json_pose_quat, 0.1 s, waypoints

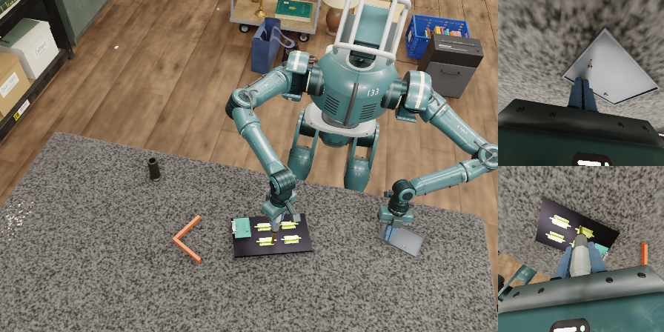R 560 -172 189, 0 0 -100, 83 -56 0, 27. L 426 236 18, 34 3 -94, -10 99 0, 2. Base. Camera 1270 -137 1359, -61 -12 -79, -23 97 3
{"right": {"position": [0.560, -0.172, 0.189], "rotation": [0.000, 0.884, 0.467, 0.000], "gripper": 0.027}, "left": {"position": [0.426, 0.236, 0.018], "rotation": [0.174, -0.051, 0.983, 0.008], "gripper": 0.002}, "base": [0.000, 0.000, 0.000]}

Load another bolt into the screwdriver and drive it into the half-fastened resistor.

{"right": {"position": [0.560, -0.173, 0.183], "rotation": [0.000, 0.884, 0.468, 0.001], "gripper": 0.000}, "left": {"position": [0.427, 0.236, 0.017], "rotation": [0.169, -0.055, 0.984, 0.004], "gripper": 0.003}}
